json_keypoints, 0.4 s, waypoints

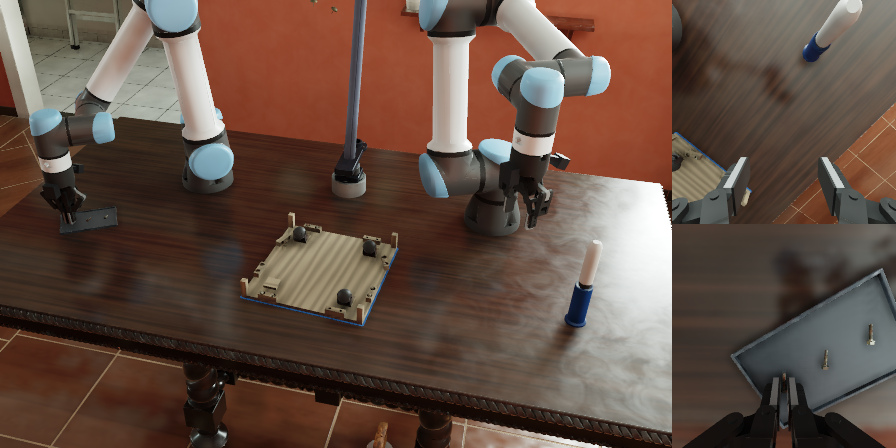R 375 -687 33, 0 0 -100, -2 100 0, 6. L 469 469 296, -1 0 -100, 77 64 -1, 63. Camera 1724 401 1075, -80 -20 -56, -25 97 1
{"right": {"points": [374.6, -687.1, 152.9, 374.7, -700.3, 32.9, 374.3, -674.1, 32.9]}, "left": {"points": [470.1, 468.5, 415.6, 500.9, 495.1, 295.4, 437.3, 442.1, 295.9]}}

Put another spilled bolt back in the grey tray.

{"right": {"points": [374.9, -687.7, 148.8, 375.1, -698.1, 28.8, 374.7, -677.9, 28.8]}, "left": {"points": [470.1, 468.6, 415.6, 500.8, 495.3, 295.4, 437.3, 442.3, 295.9]}}
